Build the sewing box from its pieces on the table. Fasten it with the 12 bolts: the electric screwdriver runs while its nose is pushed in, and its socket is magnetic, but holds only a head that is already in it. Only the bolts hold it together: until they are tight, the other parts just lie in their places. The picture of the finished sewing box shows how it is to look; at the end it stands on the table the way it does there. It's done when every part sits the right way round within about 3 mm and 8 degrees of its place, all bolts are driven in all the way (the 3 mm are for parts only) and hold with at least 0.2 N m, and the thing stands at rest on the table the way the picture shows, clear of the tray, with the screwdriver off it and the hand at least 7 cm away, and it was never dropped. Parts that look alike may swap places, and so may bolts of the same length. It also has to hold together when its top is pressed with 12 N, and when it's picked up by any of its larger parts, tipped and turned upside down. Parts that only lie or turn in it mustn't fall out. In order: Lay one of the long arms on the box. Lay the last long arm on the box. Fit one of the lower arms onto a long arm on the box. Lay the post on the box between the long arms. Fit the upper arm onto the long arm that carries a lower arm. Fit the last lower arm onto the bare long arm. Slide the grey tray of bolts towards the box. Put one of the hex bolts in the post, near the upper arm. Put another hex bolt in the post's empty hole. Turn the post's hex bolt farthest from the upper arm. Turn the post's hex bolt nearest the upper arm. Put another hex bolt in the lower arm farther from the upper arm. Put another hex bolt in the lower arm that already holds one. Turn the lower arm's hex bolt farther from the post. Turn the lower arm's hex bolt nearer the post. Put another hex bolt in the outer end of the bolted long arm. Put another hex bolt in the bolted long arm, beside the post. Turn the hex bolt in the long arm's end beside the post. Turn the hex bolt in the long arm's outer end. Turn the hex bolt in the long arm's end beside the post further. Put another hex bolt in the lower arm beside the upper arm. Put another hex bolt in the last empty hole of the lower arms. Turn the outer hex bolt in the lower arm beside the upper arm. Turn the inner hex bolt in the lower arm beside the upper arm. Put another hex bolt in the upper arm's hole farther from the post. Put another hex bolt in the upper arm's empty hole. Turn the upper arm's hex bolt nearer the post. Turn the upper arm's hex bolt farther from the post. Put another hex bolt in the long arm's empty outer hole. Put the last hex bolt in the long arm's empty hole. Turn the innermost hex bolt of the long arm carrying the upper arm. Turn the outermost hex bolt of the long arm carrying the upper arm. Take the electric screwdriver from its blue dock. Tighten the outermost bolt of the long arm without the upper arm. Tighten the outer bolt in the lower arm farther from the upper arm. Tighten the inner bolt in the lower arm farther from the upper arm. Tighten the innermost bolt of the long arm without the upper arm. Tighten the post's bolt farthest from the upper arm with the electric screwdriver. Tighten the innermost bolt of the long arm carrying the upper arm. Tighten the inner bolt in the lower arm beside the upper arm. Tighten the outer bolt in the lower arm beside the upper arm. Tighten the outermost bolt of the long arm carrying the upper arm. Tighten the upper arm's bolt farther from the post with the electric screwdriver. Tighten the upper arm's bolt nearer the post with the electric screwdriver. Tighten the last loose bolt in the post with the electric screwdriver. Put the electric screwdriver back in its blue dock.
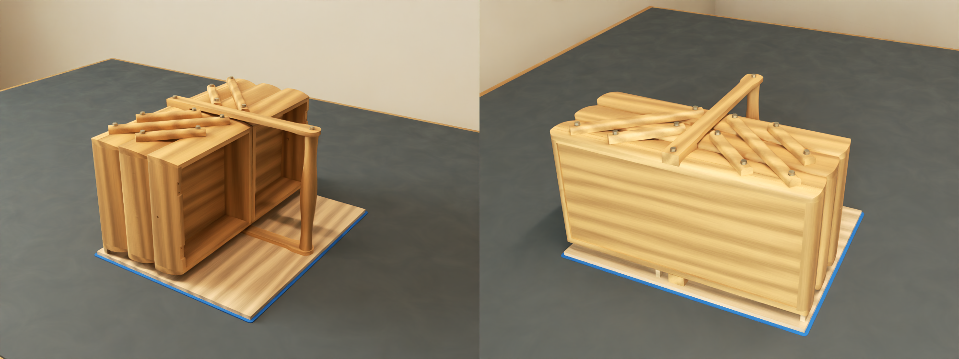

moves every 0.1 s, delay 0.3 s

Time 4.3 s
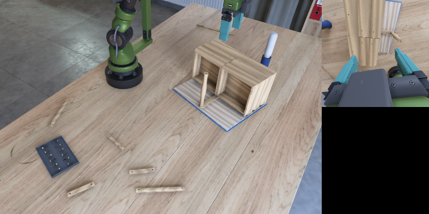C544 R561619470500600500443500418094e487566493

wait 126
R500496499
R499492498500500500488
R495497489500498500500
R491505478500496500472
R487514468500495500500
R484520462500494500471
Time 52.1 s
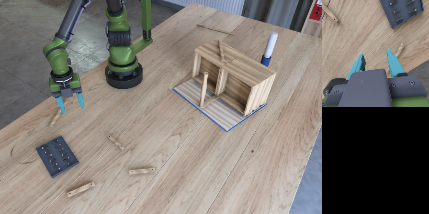C544 R420671428501600500404501472055e456565476

R474510525501517500500e499507484
R478508522500516500500e499507484
R485508516500511500500
R492509508500505500500e498506489
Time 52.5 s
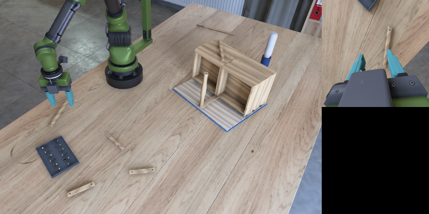C544 R408676438501600500400501500055e455566472

R497508503500502501500
hold
hold
hold
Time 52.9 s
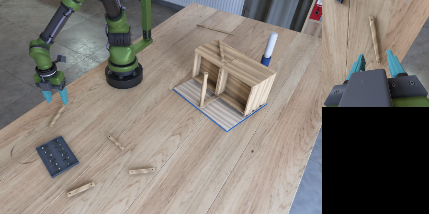C544 R401680445501600500401501516055e453569466

hold
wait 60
R500502500500500500496
R499506499e499505491
R499513497500501500496
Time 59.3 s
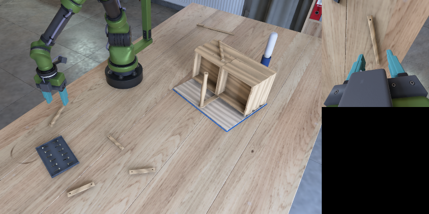C544 R401681445500600500401500517055e454570465

R499520495500502500500e498515476
R498523495500502500505
R499518497500501500505e499514480
R500512499
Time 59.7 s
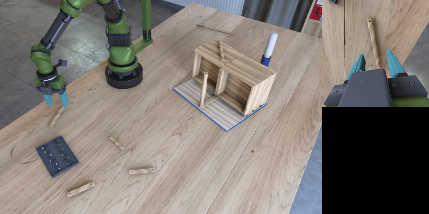C544 R401685444500600500402500518051e453571462

R501506500e503506492
R500502500
R500501500500500500496e504504495
hold
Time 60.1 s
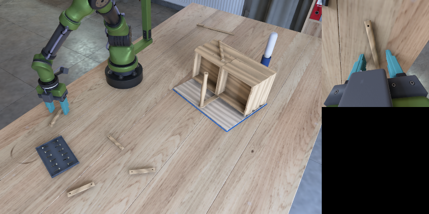C544 R400692443501600500402501519046e452577453

R501500500500500500496e505504495
hold
R500500500500500500496
hold
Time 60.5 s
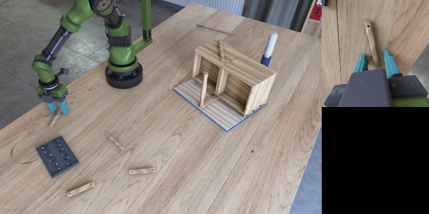C544 R400692443501600500402501519038e454579451

R500500500500500500496
hold
R500500500500500500496
hold
